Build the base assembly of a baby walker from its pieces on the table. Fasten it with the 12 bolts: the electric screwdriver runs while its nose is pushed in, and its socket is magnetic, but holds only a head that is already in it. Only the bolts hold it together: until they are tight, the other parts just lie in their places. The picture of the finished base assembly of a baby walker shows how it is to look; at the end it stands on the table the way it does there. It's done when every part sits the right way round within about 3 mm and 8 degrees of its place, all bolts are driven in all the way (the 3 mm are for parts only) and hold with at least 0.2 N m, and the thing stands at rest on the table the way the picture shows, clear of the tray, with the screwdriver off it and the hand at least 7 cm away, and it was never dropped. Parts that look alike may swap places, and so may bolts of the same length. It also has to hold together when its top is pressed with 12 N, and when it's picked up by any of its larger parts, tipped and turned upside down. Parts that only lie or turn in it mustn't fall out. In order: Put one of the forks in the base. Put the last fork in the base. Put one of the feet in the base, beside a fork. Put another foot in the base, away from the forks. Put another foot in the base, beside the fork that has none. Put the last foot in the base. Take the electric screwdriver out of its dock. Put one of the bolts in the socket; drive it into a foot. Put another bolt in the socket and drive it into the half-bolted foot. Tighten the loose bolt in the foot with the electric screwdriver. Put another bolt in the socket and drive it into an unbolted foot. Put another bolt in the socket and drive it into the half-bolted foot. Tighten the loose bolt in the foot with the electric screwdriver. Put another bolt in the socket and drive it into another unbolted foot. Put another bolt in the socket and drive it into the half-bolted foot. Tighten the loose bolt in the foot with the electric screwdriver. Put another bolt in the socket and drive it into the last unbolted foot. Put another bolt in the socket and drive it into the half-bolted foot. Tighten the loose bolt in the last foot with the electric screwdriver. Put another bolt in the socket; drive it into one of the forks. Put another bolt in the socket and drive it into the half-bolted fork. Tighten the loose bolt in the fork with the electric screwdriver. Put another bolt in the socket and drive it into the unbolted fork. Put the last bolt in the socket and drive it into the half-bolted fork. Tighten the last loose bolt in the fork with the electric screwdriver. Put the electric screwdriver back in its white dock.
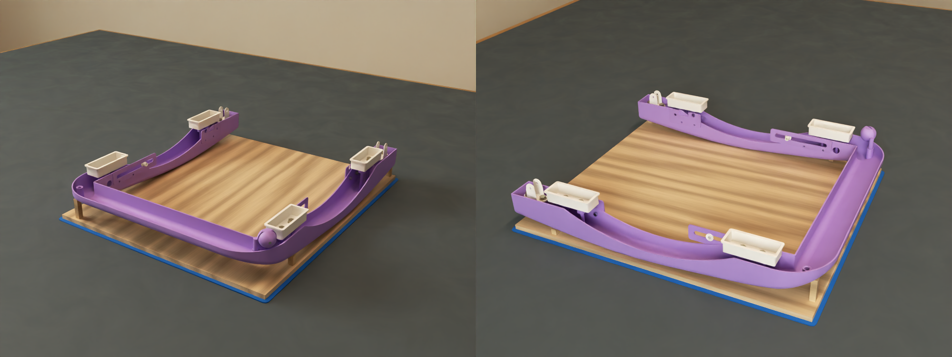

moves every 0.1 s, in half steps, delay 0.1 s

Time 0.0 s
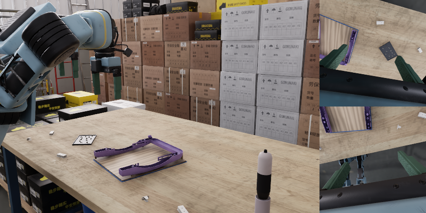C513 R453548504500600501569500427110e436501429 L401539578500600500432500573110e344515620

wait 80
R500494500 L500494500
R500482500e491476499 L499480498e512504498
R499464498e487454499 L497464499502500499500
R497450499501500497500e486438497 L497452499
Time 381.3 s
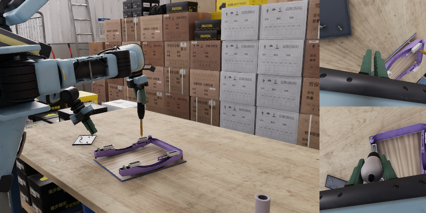C513 R477574598517598512556501417036e461522514 L416614610546588490588454493008e316549624

L472520522466460534500
L468518523469460536500e520494501
L471516524469462536500
L474518523470462533500
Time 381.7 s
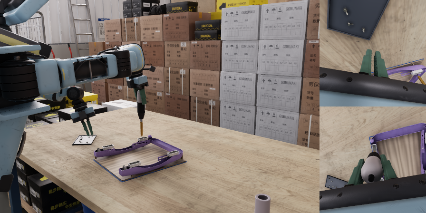C513 R477574598517598512556501417036e461521514 L410618615527594477593481530008e320549624

L479522517475468529500
L486528509484480519500
L491526505493490509500
L496514501497496503500
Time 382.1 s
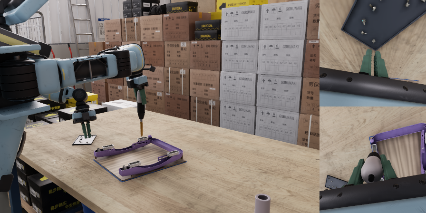C513 R477574598517598512556501417036e461522514 L406623617517593468588500547008e323551623

hold
hold
hold
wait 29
R499504496 L500508500
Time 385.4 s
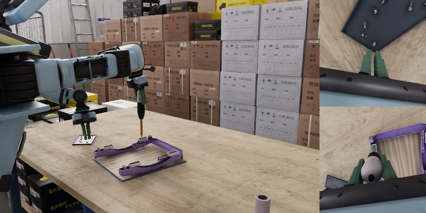C513 R477574598517598512556501417036e461521514 L406623618517593468588500547008e323552623

R498512494 L500520500
R499514496 L499522498
R499510498 L498518501
R499508498 L498512501
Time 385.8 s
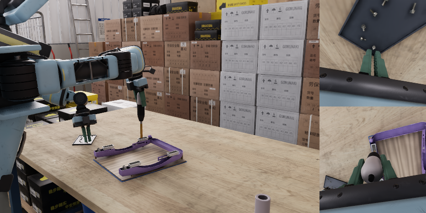C513 R477577597517598512556501417036e462523514 L406627618517593468588500547008e324554622

R500506500 L500506500
L500502500
hold
L500502500500500500492
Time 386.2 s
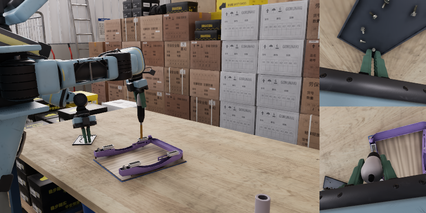C513 R477578597517598512556501417036e462524514 L406628618517593468588500547007e324554622

hold
hold
hold
hold
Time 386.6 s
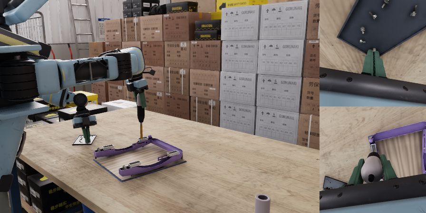C513 R477578597517598512556501417036e462524514 L406628618517593468588500547001e324554622

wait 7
R499498503
R497498503
hold
R500500500
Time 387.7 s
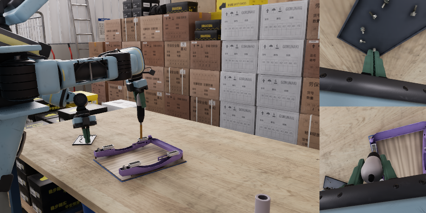C513 R476578598517598512556501417036e462524514 L406628618517593468588500547001e324554622

R500498496
R502498495
R503496501
R502498506
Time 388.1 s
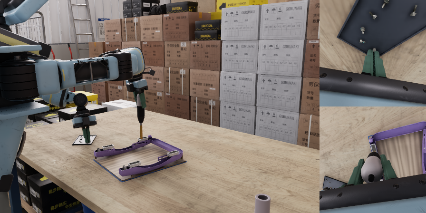C513 R477578597517598512556501417036e462524514 L406628618517593468588500547001e324554622

R499498503
R499498498
R499498498
hold
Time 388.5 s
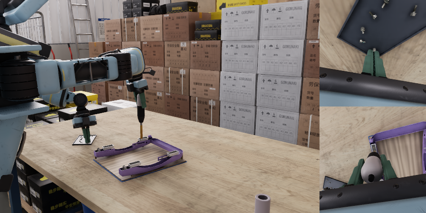C513 R477578597517598512556501417036e462524514 L406628618517593468588500547001e324554622

hold
hold
hold
hold
R499498498
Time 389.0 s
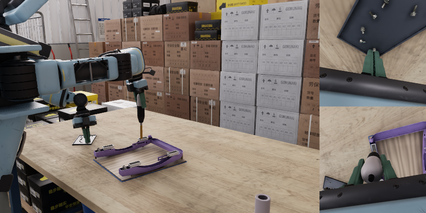C513 R477578597517598512556501417036e462524514 L406628618517593468588500547001e324554622

R499500498
R499502498
R500502500
R499500498
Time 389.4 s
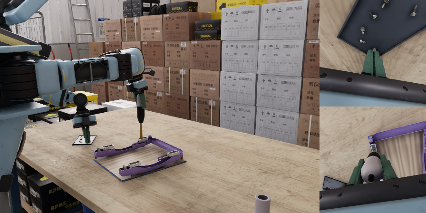C513 R477579597517598512556501417036e462524513 L406628618517593468588500547001e324554622

R497500497
R499500498
R504500500
R505500502
